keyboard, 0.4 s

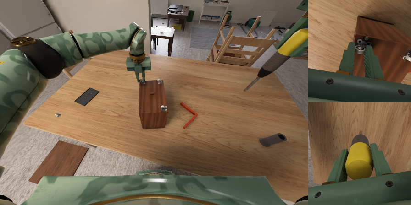R 388 147 301, -9 100 -1, -13 0 99, 37. L -71 378 429, 1 100 0, 100 -1 6, 17. Base. Head 0 54. Camera 587, 0 81 59, 100 0 0

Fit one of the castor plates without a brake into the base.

R> x37 L> f4 x3
